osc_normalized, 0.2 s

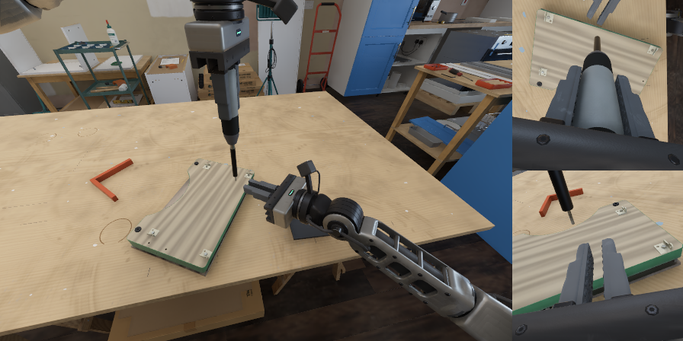R 447 40 110, 49 85 -17, 87 -49 2, 11. L 446 74 309, 0 -1 -100, -98 19 0, 32. Base. Head 4 42. Camera 124 5 455, 74 5 -67, 7 -100 0

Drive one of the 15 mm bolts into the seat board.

[-0.002, -0.045, 0.033, -0.336, 0.066, 0.043, 0.73, -0.147, 0.179, -0.059, 0.002, -0.003, 0.373, 1.00, 0.000, 0.000, 0.000, 0.000, 0.000]
